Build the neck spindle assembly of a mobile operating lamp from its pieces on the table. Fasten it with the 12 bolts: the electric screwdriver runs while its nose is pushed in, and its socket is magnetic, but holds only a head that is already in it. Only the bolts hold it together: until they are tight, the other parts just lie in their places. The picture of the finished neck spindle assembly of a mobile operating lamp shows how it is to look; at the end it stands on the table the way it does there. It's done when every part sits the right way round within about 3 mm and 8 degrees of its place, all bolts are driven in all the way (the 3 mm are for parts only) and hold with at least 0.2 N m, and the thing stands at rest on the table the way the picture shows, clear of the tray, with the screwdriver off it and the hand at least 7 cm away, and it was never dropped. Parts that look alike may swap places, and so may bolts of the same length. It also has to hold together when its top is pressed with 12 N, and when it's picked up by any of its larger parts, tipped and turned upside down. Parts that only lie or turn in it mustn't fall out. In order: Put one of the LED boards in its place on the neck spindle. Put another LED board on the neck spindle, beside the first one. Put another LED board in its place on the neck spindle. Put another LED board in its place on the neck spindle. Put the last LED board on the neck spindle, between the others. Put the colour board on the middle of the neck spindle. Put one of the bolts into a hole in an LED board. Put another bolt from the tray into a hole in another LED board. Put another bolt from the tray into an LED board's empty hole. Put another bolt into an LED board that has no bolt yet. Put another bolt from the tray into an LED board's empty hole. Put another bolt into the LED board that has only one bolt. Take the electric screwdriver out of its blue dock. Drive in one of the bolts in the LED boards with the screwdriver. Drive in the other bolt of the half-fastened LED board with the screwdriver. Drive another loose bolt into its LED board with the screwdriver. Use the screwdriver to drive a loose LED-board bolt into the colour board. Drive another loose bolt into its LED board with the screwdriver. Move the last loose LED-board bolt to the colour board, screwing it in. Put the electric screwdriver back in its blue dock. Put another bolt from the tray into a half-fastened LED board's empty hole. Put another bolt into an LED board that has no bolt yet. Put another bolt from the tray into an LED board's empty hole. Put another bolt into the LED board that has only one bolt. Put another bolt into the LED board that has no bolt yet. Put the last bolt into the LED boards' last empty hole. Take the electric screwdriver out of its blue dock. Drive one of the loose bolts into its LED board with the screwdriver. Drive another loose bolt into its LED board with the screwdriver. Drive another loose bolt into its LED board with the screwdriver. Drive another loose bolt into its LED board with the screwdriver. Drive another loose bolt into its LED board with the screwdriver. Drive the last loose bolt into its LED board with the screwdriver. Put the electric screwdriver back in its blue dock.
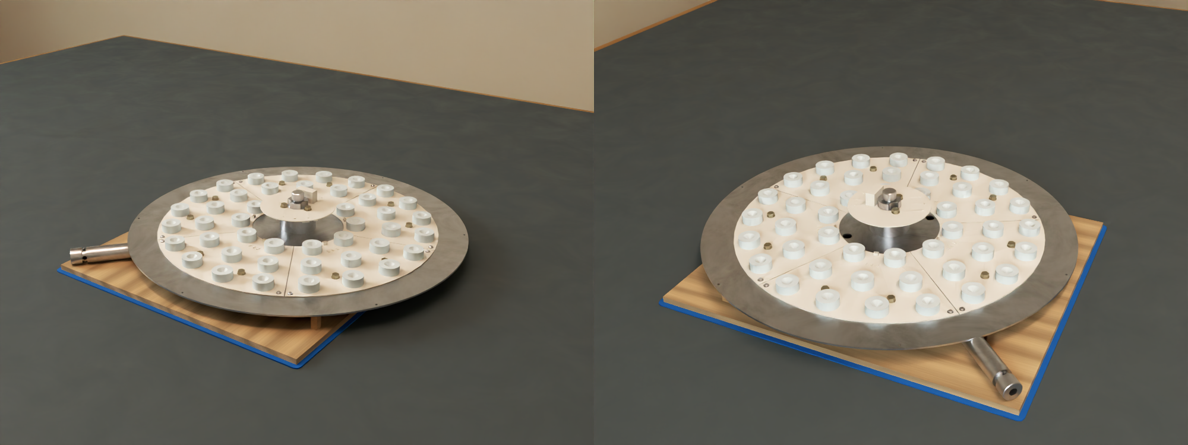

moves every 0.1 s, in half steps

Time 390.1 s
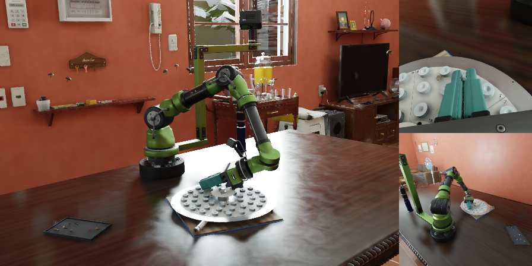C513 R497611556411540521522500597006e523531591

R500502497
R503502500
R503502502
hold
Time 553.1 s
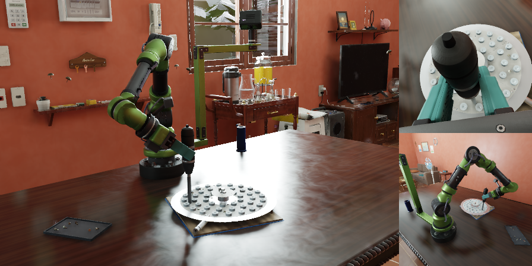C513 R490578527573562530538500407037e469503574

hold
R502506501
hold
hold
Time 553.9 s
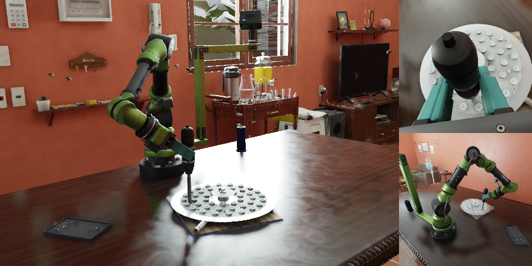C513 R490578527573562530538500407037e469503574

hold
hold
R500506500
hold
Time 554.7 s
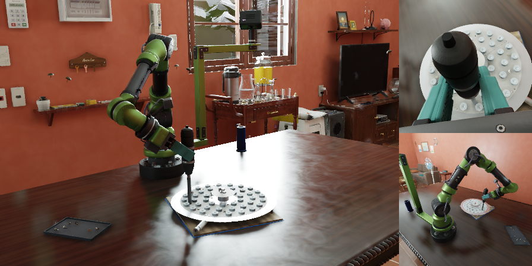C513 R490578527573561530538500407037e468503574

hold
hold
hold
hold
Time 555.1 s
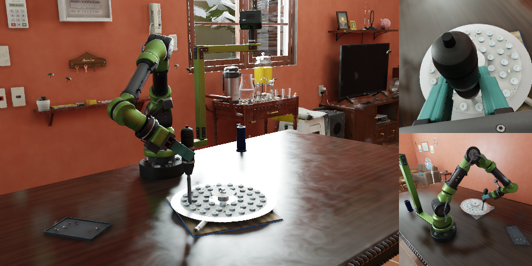C513 R490578527573561530538500407037e468503574

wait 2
R502504501
R502502501
R502500501
R502498501
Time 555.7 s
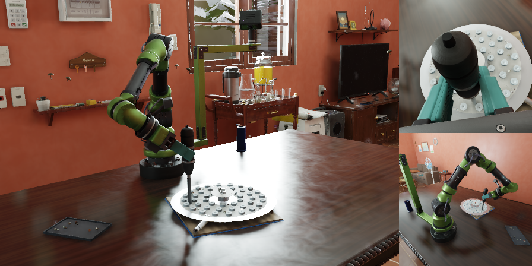C513 R490578527573561530538500407037e468503574

R502498501
hold
hold
hold
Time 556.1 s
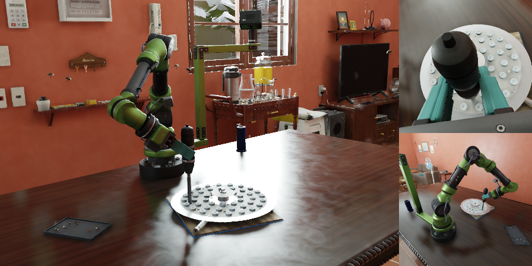C513 R490577527573562530538500407037e468503574

hold
hold
hold
hold
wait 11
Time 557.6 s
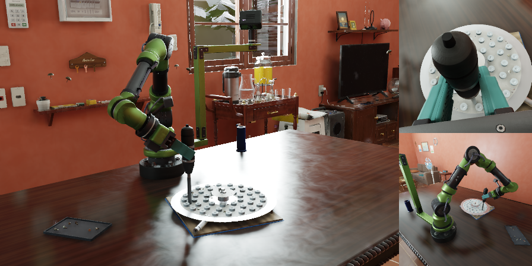C513 R490577527573562530538500407037e468503574

hold
hold
hold
hold
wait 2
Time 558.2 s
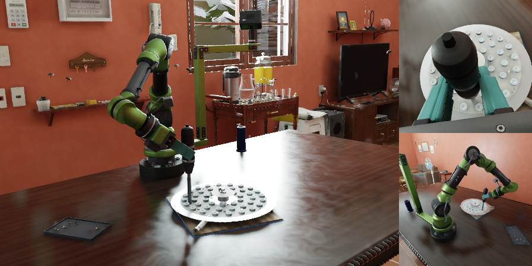C513 R490578527573562530538500407037e468503574

hold
hold
hold
hold
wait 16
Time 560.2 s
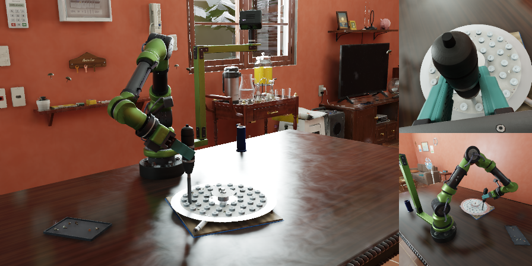C513 R490578527573562530538500407037e468503574

hold
hold
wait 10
R502500501
R502498501
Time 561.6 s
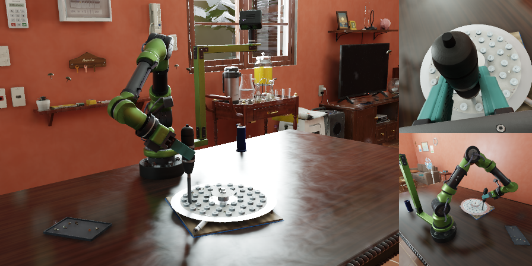C513 R490577528573562530538500407037e468503574

R502496501
R502494501
R500492500
R501488498
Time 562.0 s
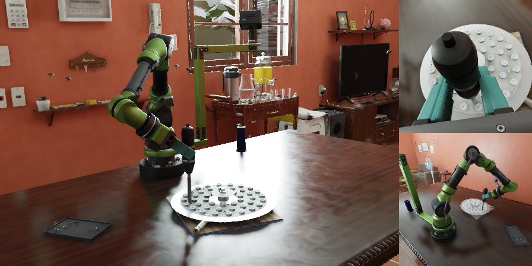C513 R490577528573562529538500408037e469503575

R503482505
R504484514
R508488529
R513492546
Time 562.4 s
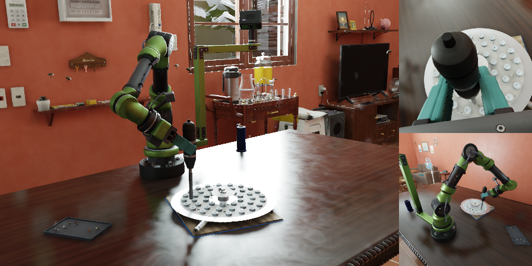C513 R491574531573562530538500407037e469500578

R516496551
R514500547
R509502537
R505504529
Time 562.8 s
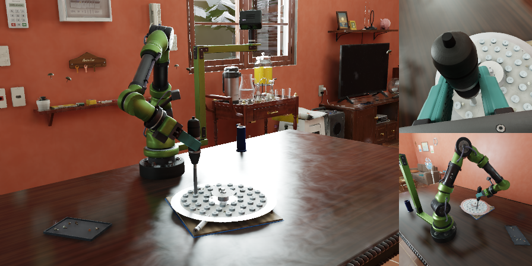C513 R494575541573562530538500407037e469496586

R504502518
hold
hold
hold
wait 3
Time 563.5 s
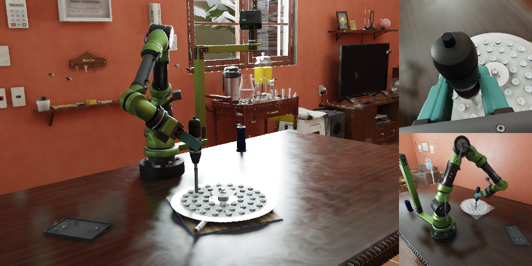C513 R495575543573562530538500407037e468495588

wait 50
R502498504
R510494513
R518490522
R526494531
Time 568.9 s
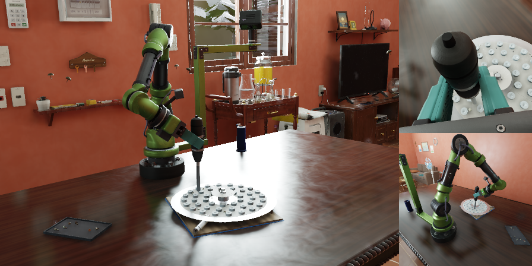C513 R497574546573562530538500407037e468494591

R530498536
R524502531
R515502520
hold
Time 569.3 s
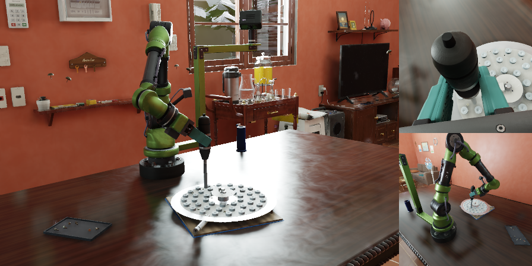C513 R502575552573562530538500407037e468492596

hold
hold
hold
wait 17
R498498503
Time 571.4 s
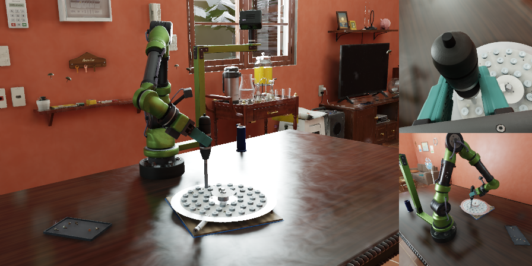C513 R502575553573562530538500407037e468492596

R493498509
R489498514
R490498515
R493500512
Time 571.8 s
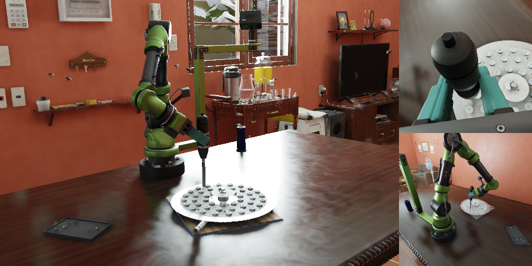C513 R501575555573562530538500407037e467491599

R495504506
R497508500
R498512499
R500512500
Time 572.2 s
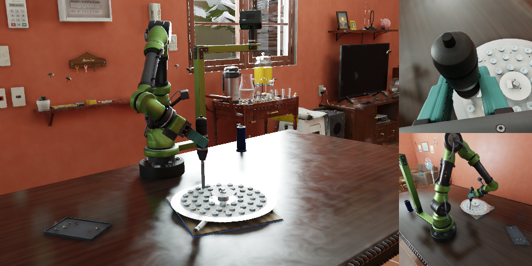C513 R500577556573561530538500407037e467491598

R500510500
hold
hold
R500504503
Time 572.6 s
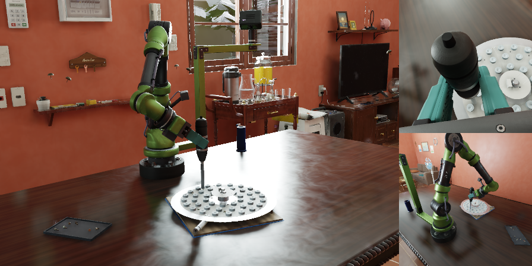C513 R500577555573562530537500407037e467491597

hold
hold
hold
hold
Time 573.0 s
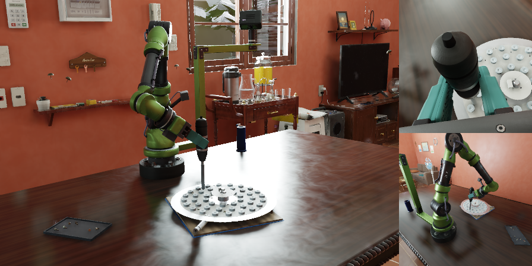C513 R500577556573561530538500407037e467492597

hold
hold
R502502501
hold
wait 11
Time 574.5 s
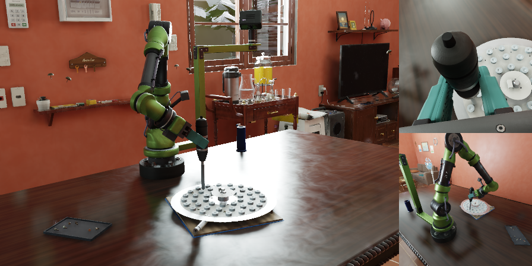C513 R500577556573561530538500407037e467491597

hold
hold
R502506501
R500506500
R500506500
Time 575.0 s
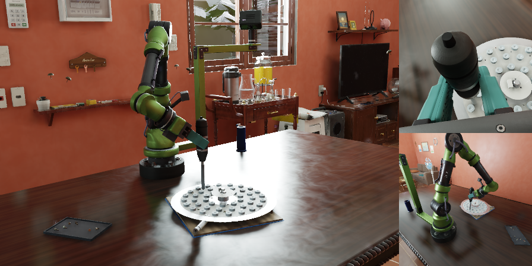C513 R500577556573562530538500407037e467492597

hold
hold
R500504503
hold
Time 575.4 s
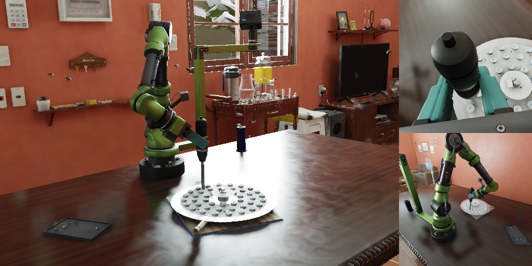C513 R500577556573561530538500407037e467492597

R502506501
hold
hold
R500506500
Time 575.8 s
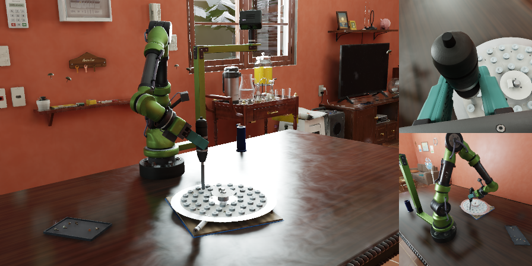C513 R500578556573561530538500407037e467492597

hold
hold
hold
hold
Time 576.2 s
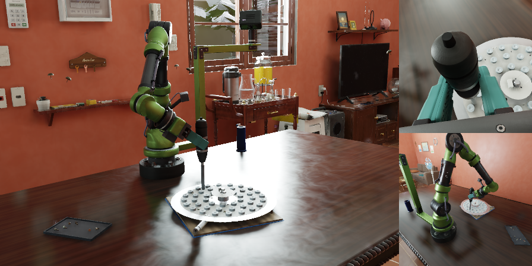C513 R500578556573561530538500407037e467492596

R500506503
hold
hold
hold
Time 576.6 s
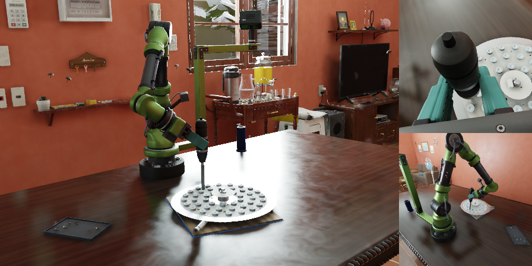C513 R500578556573561530538500407037e467492597

R502506501
hold
R502506501
hold
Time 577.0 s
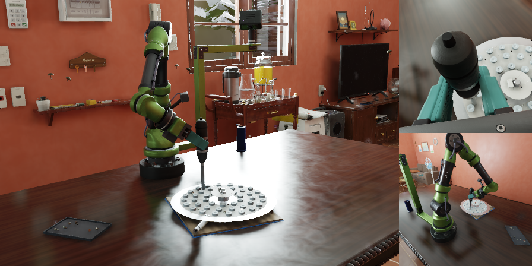C513 R500578556573561530538500407037e467492596

hold
hold
hold
hold
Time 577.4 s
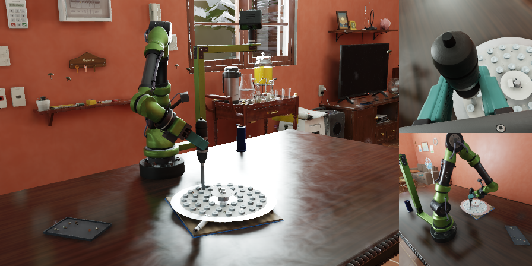C513 R500578556573561530539500408037e467492596

hold
hold
hold
hold
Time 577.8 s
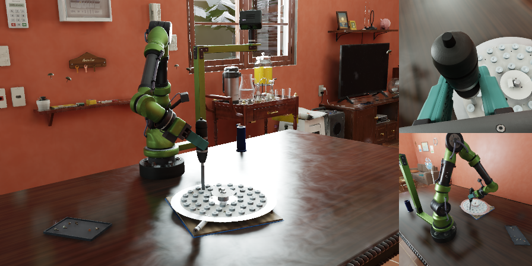C513 R500578556573561530538500407037e467492596

hold
hold
hold
R500502500
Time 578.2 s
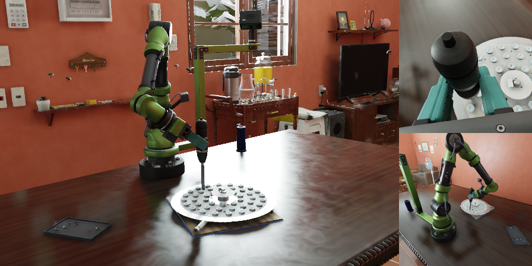C513 R500578556573561530538500407037e467492596

R502500501
R502500501
R502500501
hold
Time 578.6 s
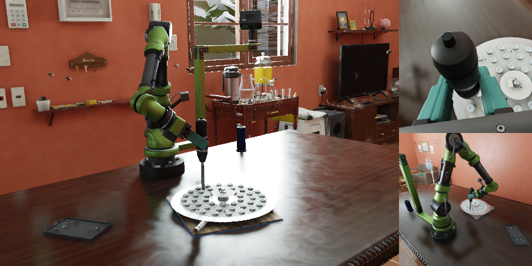C513 R500578556573561530538500407037e467492597

hold
hold
hold
hold
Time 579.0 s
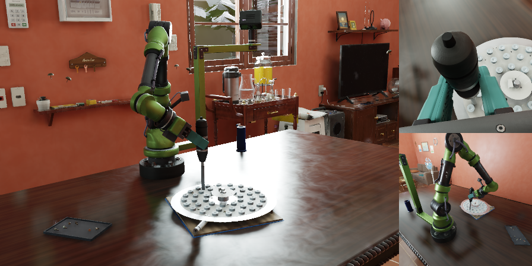C513 R500578556573562530538500407037e467492597

hold
hold
hold
hold
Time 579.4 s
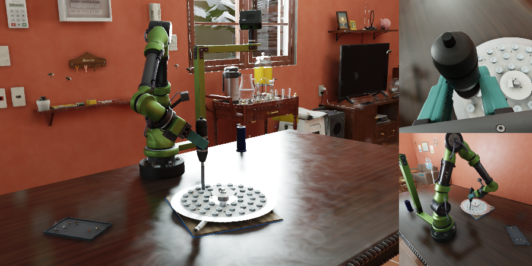C513 R500578556573562530538500407037e467492597

hold
hold
hold
hold
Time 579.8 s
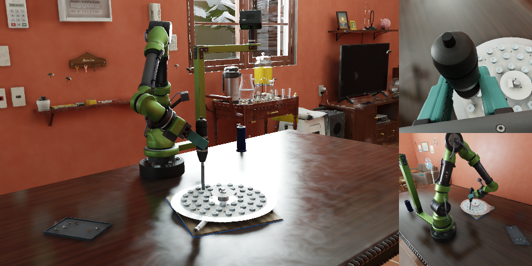C513 R500578556573562530538500407037e467492597

hold
hold
hold
hold
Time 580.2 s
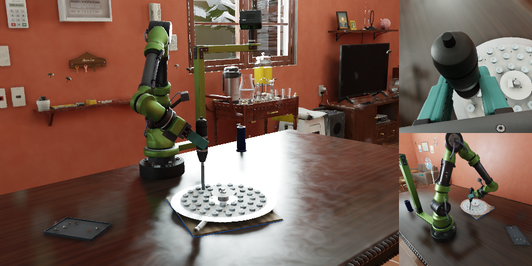C513 R500578556573562530538500407037e467492597

hold
hold
hold
hold
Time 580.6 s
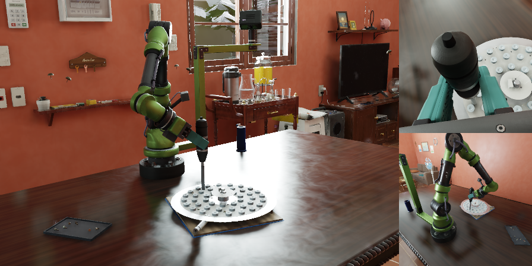C513 R500578556573562530538500407037e467492597

hold
hold
hold
hold
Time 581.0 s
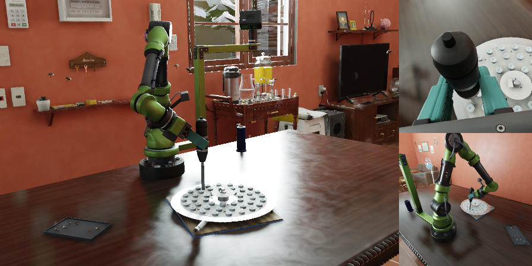C513 R500578556573562530538500407037e467492597

hold
hold
hold
hold
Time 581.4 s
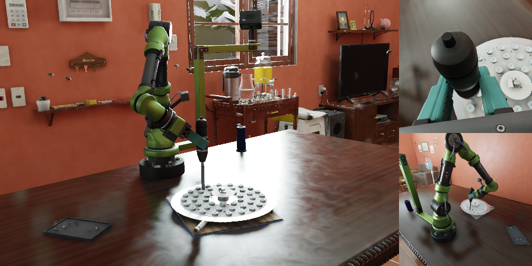C513 R500578556573562530538500407037e467492597

hold
hold
hold
hold
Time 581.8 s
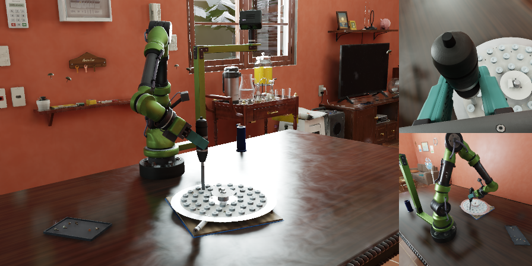C513 R500578556573562530538500407037e467492597

hold
hold
hold
hold
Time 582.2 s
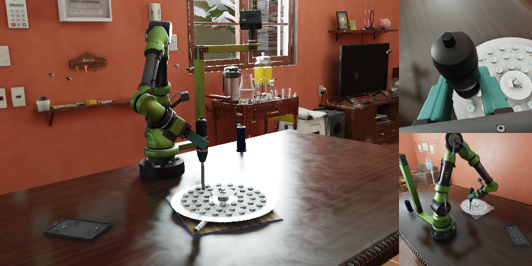C513 R500578556573562530538500407037e467492597

hold
hold
hold
hold
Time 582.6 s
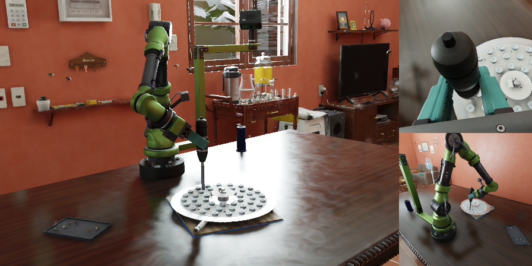C513 R500578556573562530538500407037e467492597

hold
hold
hold
hold
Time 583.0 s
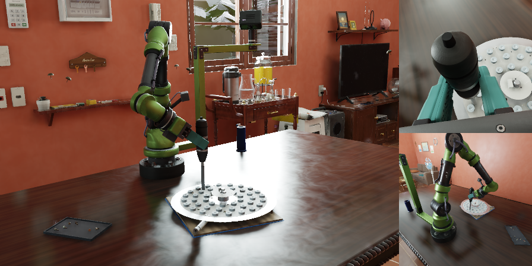C513 R500578556573562530538500407037e467492597

hold
hold
hold
hold
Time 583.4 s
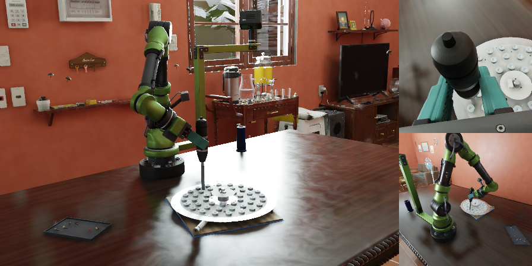C513 R500578556573562530538500407037e467492597

hold
hold
hold
hold
